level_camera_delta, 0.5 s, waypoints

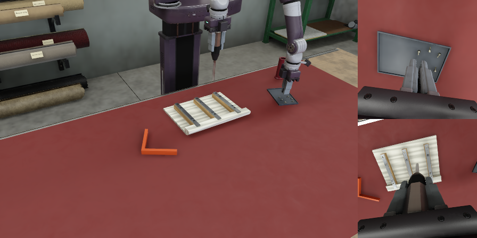R 155 493 1201, 1 100 0, 89 -1 46, 33. L 513 742 1282, 0 100 1, 19 1 -98, 8. Base. Camera 1543, 1 58 81, 100 -1 0

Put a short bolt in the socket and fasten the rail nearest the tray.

R500499500500500500467 L506527501499499500501 B500500500
